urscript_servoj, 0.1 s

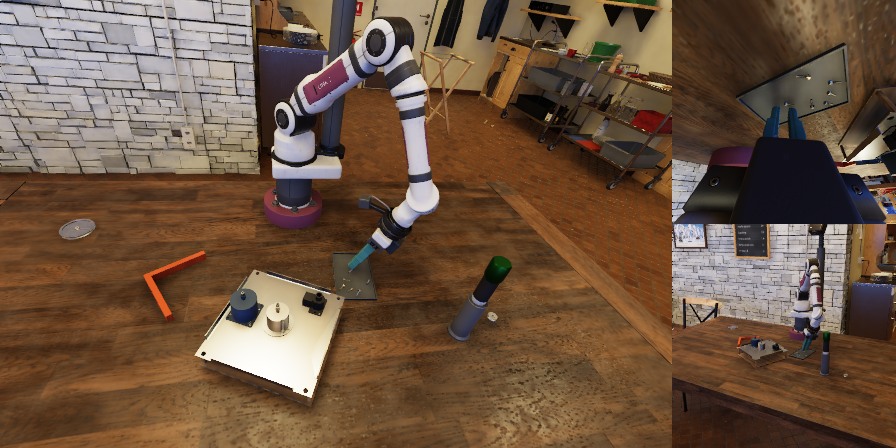R joints -37 43 112 -30 58 -18, 249 133 790, -19 -38 -91, 78 -62 9, 12. Camera 755 -66 1329, -75 20 -62, 17 98 11
servoj([-0.6474, 0.7466, 1.9515, -0.5198, 1.0075, -0.3071])
rq_move(218)

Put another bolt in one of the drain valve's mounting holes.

servoj([-0.7924, 0.7577, 1.9740, -0.7007, 1.0222, -0.3132])
